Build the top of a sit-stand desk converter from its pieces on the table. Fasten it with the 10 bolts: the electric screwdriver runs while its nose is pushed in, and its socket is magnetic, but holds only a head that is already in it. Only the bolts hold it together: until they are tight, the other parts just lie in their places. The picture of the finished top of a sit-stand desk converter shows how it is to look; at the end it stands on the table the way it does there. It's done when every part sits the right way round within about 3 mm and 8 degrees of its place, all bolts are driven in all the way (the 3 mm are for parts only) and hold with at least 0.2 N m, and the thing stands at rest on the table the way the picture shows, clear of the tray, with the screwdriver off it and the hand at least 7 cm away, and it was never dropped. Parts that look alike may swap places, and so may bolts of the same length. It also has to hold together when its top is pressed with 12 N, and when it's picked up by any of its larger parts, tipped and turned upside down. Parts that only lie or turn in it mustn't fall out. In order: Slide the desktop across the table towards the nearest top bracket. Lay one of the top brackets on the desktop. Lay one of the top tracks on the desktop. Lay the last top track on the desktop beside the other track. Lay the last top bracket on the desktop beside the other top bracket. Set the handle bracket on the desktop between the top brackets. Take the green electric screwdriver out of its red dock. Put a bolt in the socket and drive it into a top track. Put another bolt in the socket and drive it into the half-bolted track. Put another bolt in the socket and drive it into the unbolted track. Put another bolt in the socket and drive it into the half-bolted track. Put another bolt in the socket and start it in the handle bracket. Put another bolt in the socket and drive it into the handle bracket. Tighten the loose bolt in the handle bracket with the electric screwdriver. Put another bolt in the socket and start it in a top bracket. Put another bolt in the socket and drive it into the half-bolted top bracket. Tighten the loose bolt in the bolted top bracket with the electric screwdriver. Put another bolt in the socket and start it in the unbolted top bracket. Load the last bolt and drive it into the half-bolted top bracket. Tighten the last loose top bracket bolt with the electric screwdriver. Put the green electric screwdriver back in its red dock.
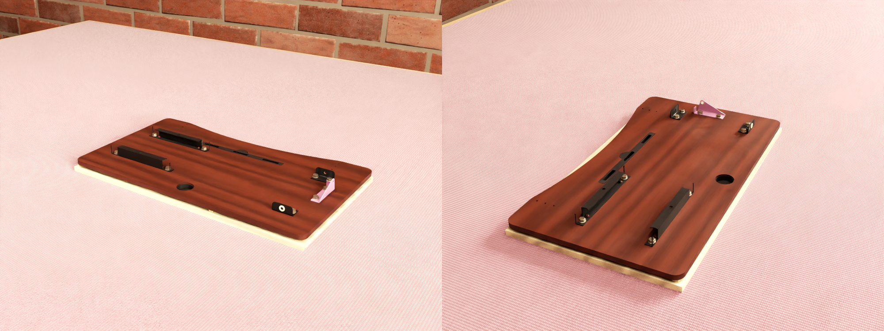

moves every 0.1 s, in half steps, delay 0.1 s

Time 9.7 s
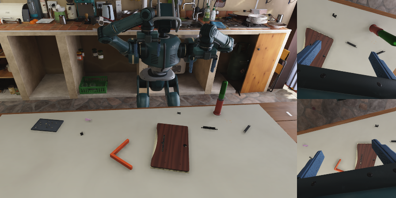C534 R501605516501600500600499509110e439585544 L574619497500600500600500509110e619597547

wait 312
R500494500 L500494500
R500484500e500484500 L500484500e500484500
R500470500e498468499 L500470500e502470501
R500460500e498458499 L500460500e503458500
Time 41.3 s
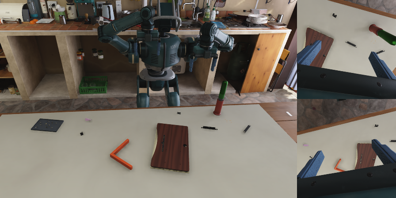C534 R501603516501600500600499509110e440584544 L574616497500600500600500509110e619596547

R500452500e498450499 L500452500e502450501
R500444500e500442500 L500444500e500442500
R500436500e498434499 L500436500e501436498
R500430500e497428498 L500430500e504430498
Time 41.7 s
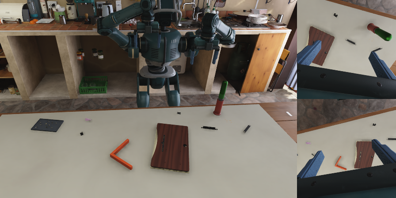C534 R501591516501600500600499509110e440573544 L574605497500600500600500509110e619585547

R500428500e495422494 L500428500e506426495
R500432500e490422490 L500432500e510426493
R500434500e486422485 L498434499e513428489
R500440500e484424478 L498438499e518430486
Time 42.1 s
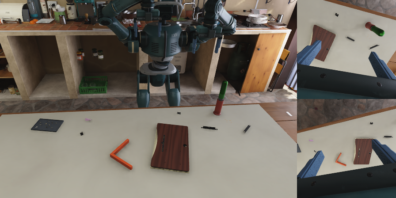C534 R500575516501600500600499509110e442556547 L574588497500600500600500509110e617568549

R502446501e482430474 L498446499e522436484
R500456500e479440470 L500456500e525446483
R500466500e479450470 L500468497e526456482
R498480499e479464470 L500480497e523470482
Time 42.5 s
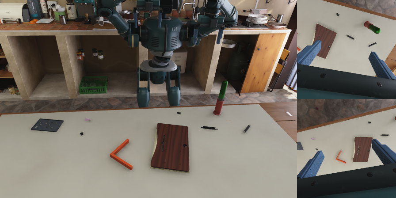C534 R501566516501600500600499509110e442548547 L574579497500600500600500509110e616560549

R501492498e483476475 Le521482485
Re487486483 Le515492489
hold
hold
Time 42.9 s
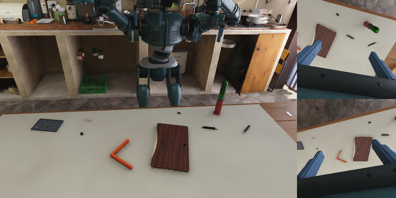C534 R501564516501600500600499509110e440544544 L574577496500600500600500509110e619556547

hold
hold
hold
B504501500
B514505500
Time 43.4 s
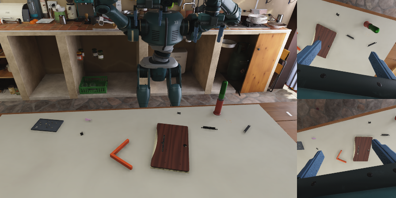C534 R501564516501600500600499509110e439544544 L574577496500600500600500509110e619556547

B528510500
B541515500
B551519500
B556521500
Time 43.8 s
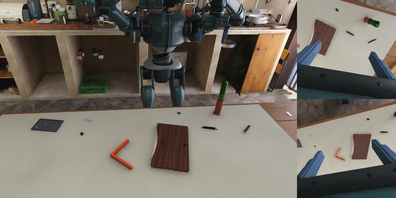C534 R505564507501600500600499509110e444544534 L578577487500600500600500509110e624556537

B556521500
B553519500
B546516500
B535513500
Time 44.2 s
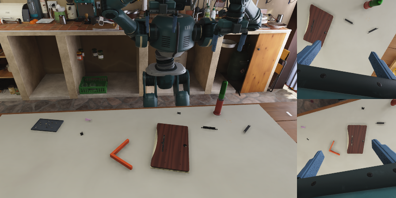C534 R516564483501600500600499509110e455544511 L590578463500600500600500509110e635556514

B522508500
hold
L498496506
hold
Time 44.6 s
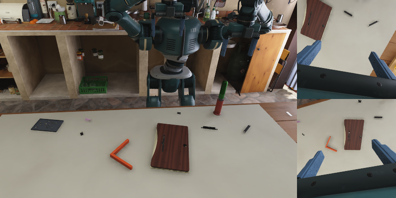C534 R521564472501600500600499509110e460544500 L595578453500600500600500509110e639556503

hold
hold
hold
hold
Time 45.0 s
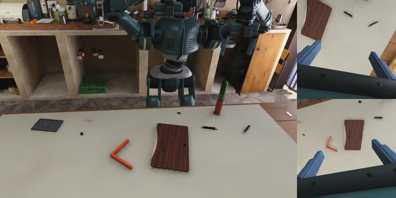C534 R521564473501600500600499509110e459544501 L594577454500600500600500509110e639556504

hold
hold
hold
hold
hold
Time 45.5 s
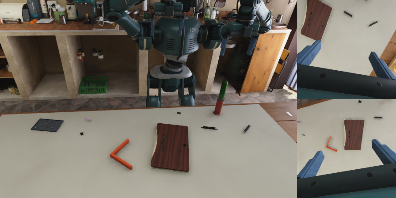C534 R521564473501600500600499509110e459544501 L594577454500600500600500509110e639556504

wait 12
R500502500500500500460
R501516496500502500460e496500502
R503536490500504500460e491498506
R507562480500504500460e489496509
R509582474500506500460
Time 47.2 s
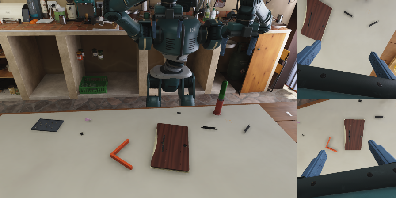C534 R521569472501600500600499507087e458543502 L594577454500600500600500509110e639556504

R511594471500508500460e492524487
R512598469500510500467
R513596468500510500500
R513596468498508499500
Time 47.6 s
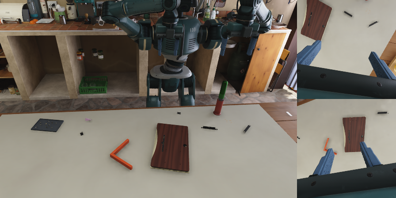C534 R523587466500600500600500502055e457547499 L594577454500600500600500509110e639556504

R513598468498508499500e508534476
R515598466500508500500
R511598464500508500500
R508598461498508499500
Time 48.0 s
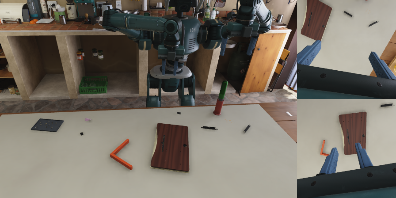C534 R527610458500600500600500495040e460558492 L594577454500600500600500509110e639556504

R507598460498510499500
R508594461500510500500
R510596463500508500500
R513600465498508499500
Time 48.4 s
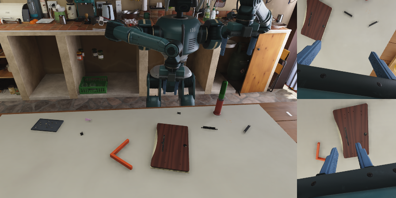C534 R528629451500600500599500489040e463565488 L594577454500600500600500509110e639556504

R512600467498508499500
R512598469498508499500
R512596469500508500500
R513596468500510500500
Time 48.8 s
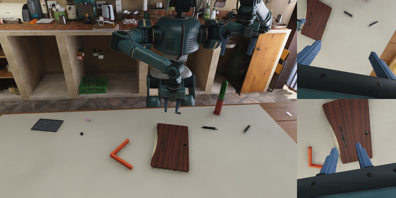C534 R531650444501600500599499483040e469577483 L594577454500600500600500509110e639556504

R515594466498510499500
R515592466498508499500
R509586470498506499500e542550493
R505578479
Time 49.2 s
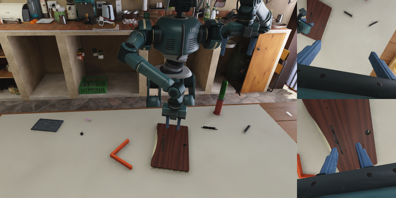C534 R534673436501600500597499476040e480592480 L594577454500600500600500509110e639556504

R504566488500502500500
R502558497
R500544500
R499532502497500500500
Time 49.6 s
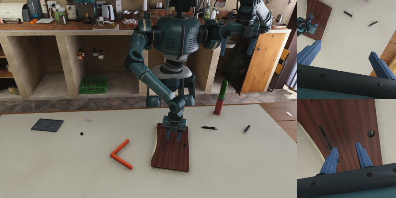C534 R534686434501600501597499474040e484599480 L594577454500600500600500509110e639556504

R499518502
hold
hold
hold
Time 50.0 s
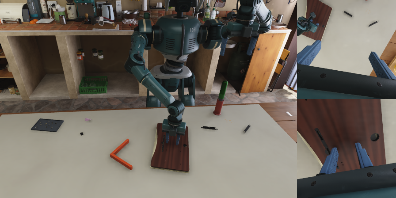C534 R534690434501600500597499474040e485601480 L594577454500600500600500509110e639556504

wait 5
R500504500
R498508499
R498508499
R498506499
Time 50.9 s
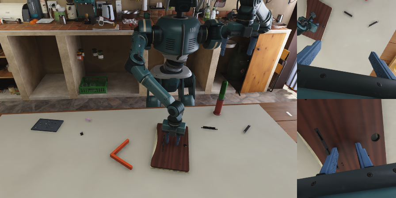C534 R534691434501600500597499474040e485602480 L594577454500600500600500509110e639556504

R500506500
R499506502
R500506500
R500506500
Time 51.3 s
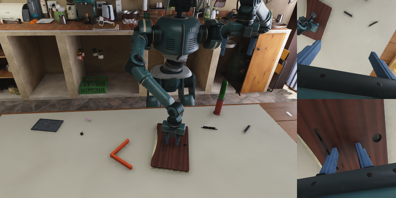C534 R534692434501600500597499474040e485603480 L594577454500600500600500509110e639556504

R500500500
hold
hold
hold
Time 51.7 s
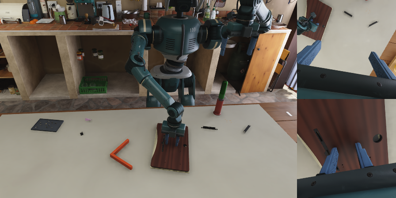C534 R534693434501600500597499474040e485603480 L594577454500600500600500509110e639556504

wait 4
R500506500
R500512500
R500520500
R499522502501500498500
R497520508
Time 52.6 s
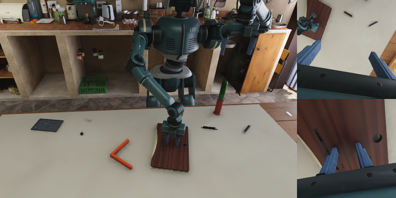C534 R534693434500600500597500474041e486603480 L594577454500600500600500509110e639556504

R493518517
R490518525
R487518535
R485520541
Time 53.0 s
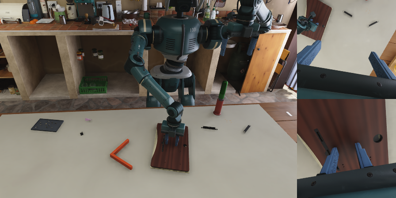C534 R533692434501600498597499474039e483602480 L594578454500600500600500509110e639556504

R485520541
R485520541
R486522544
R486522544
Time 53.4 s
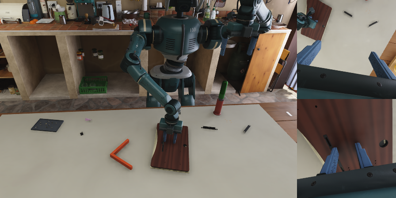C534 R531692439501600498597498475039e479601481 L594577454500600500600500509110e639556504

R484522545
R483522544
R483522544
R484520545
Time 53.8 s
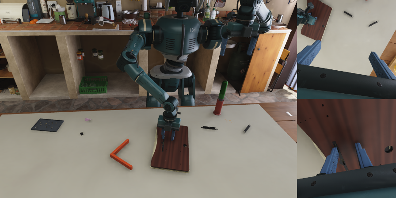C534 R529692444501600497597498475039e474599481 L594577454500600500600500509110e639556504

R484522545
R486522544
R487522542
R487522538
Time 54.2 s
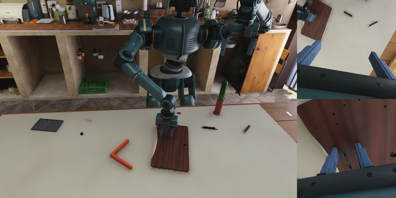C534 R527692450501600498597498475039e470598482 L594577454500600500600500509110e639556504

hold
hold
hold
hold
Re477554518
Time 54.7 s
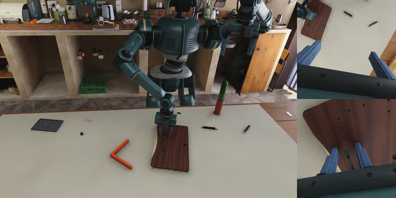C534 R526692451501600497597498475039e469597482 L594577454500600500600500509110e639556504

R495518521
R494504518
R497484515
R500460507
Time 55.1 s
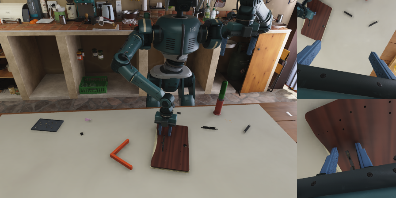C534 R526692453501600499597499475040e466603484 L594577454500600500600500509110e639556504

R503442500
R503440500
R500444500
R498456499
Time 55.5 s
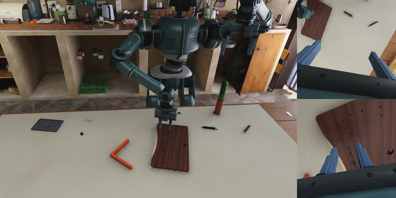C534 R526681454501600500597499474040e463596485 L594577454500600500600500509110e639556504

R501472498
R500488500
hold
R500500500
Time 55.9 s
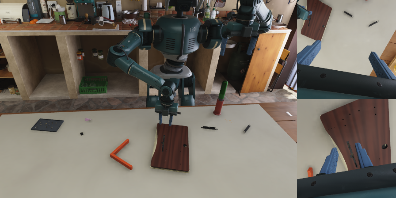C534 R526675454501600500597499474040e462594485 L594577454500600500600500509110e639556504

hold
hold
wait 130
R494502508500498500460 L497510500500500500460
R482508522500496500500 L490528503500502500460e505502504
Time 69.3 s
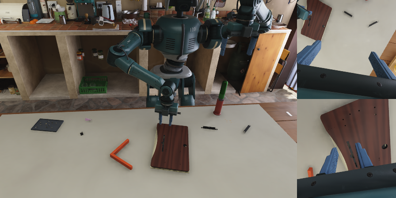C534 R526675454501600500597499474040e462594485 L594577454500600500600500509110e639556504

R467516538500494500500 L485552504500504500460e512498511
R453524555500490500500 L480572508500506500460e517494515
R447532560500488500500 L479586509500506500460e519502508
R448540558500490500500 L480594508500506500460
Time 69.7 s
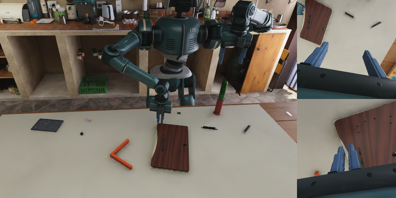C534 R518679463501600500598499480005e455595488 L591590455500600500600500506075e642555506

R461546543500492500500 L475600507500506500460
R481554523 L469598505500506500460
R494550508 L469594505499506502460e496534485
R499538502e512514494 L473596507500506503460
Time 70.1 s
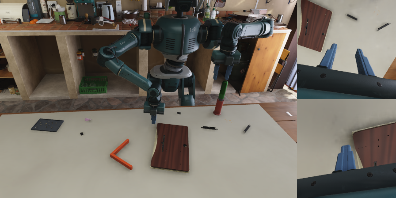C534 R511690471501600500599499485000e448598493 L585611456501600500600499501039e643562504

R500526500 L473594510500506500465e496548482
R500518500 L470594508500506500500
R500512500 L468592507500506500500
L468594507500506500500
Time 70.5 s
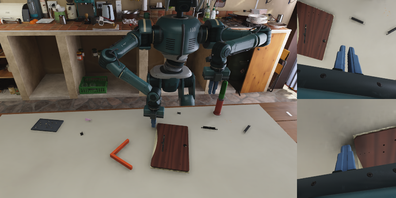C534 R511695471501600500599499485000e450601492 L579631458500600500600500497003e642571500

L470596508499508502500
L474600508499508502500
L477600508500506500500
L474596508500506500500
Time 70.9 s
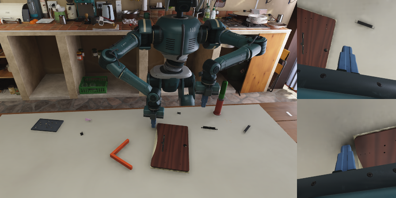C534 R511695471501600500599499485000e450601492 L572655460500600500600500491000e636584495

L473594507500506500500e471544489
Re500502500 L473596507499506502500
L474596506499506502500e467550491
L480596508500506500500
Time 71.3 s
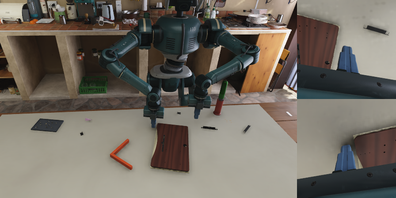C534 R511696471501600500599499485000e450602492 L566676462500600500599500486000e630596493

L485578504
L495566504
L497550500
L499538502
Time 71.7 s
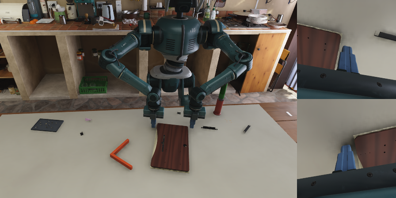C534 R511695471501600500599499484000e450601492 L564690462500600500599500485000e625604493

L497526500
L499518502
L500512500
hold
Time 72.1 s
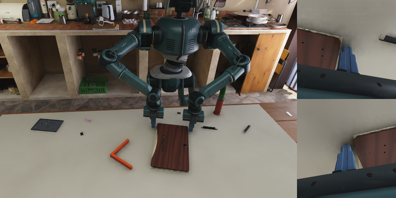C534 R511695471501600500599499484000e450601492 L564695463500600500599500485000e624606493

hold
hold
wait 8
R506500499 L494500501
R511500498 L489500502
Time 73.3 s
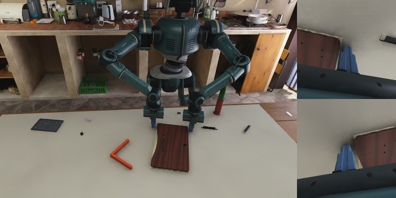C534 R511695471501600500599499485000e450601492 L564695463500600500599500485000e624606493

R513500499 L486500502
R511500498 L489500502
R511500498 L486500502
R511500498 L484500501
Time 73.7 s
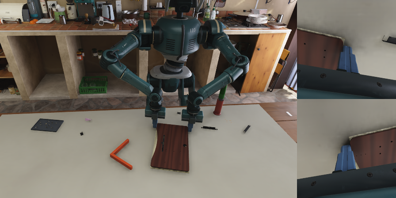C534 R514695470501600500599499484000e452602491 L562695463501600500599500485000e622607493

R514500498 L482502502
R516500499 L480502503
hold
hold
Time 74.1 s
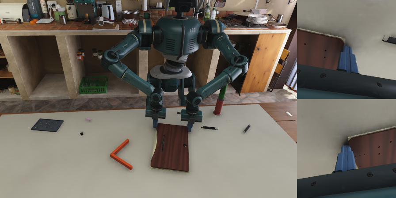C534 R514695470499600500599501484000e453602490 L562695463503600500599497485000e621606493

hold
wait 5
R517500497e492532514 Le499514504
hold
hold
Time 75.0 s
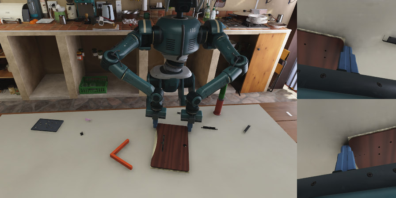C534 R514695470499600500599501484000e452604491 L562695463503600500599497485000e621607493

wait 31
R516500499 L480500503
R516500502 L478500506
R515498506 L477498511
R513498512 L477498518
